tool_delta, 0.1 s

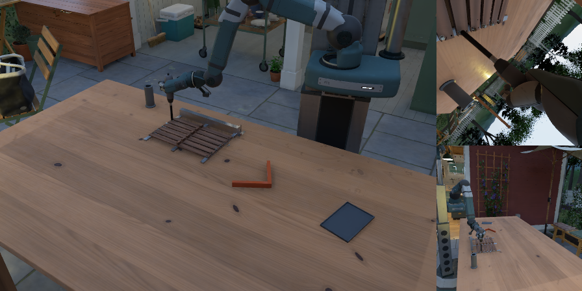R -241 711 1541, -62 14 77, -76 12 -64, 0, tips 35 63 103, 20 37 68, 5 35 70. Base. Camera 880, -1 55 83, 100 1 0

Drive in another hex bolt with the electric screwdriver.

R493499499500500500500t500502499i500509490m500508485
